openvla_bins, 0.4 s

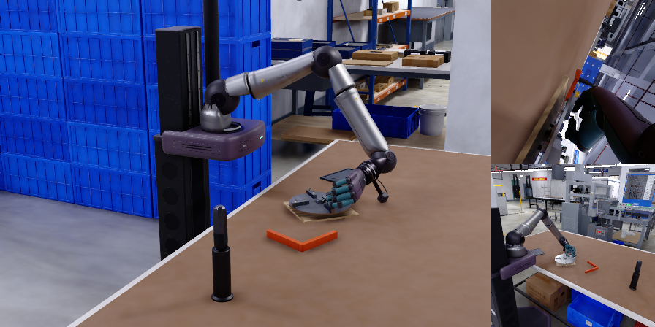R 226 110 1851, -94 34 8, 3 31 -95, 4, tips 17 33 106, 18 61 107, 6 43 74, -10 40 66, -21 39 59. Base. Camera 682, -1 -96 -29

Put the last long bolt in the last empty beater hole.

141 112 124 130 137 99 11 128 128 128 128 128 128 128 128 128 128 128 128 128 128 128 128 128 128
